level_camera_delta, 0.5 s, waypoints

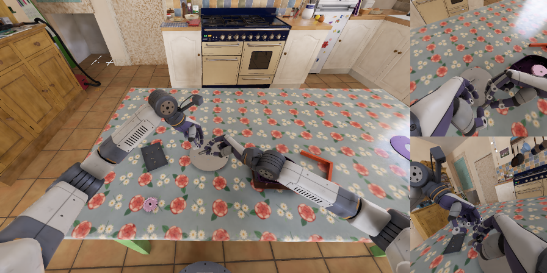R 14 473 370, -87 49 2, -11 -23 97, 3, tips 16 39 123, 23 57 125, 6 57 125, -10 43 56, -22 42 51. L -17 467 383, 35 79 -50, -26 -43 -86, 11, tips 17 -29 106, 18 -65 108, 6 -43 74, -10 -40 66, -21 -39 59. Base. Camera 1378, 0 73 68, 100 0 0

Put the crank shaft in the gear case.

R500500500500500500497t501509496i499496499m500495498r500500500l501499500 L496491504500500500501t501501500i500500500m500500500r500500500l500500500 B500500500
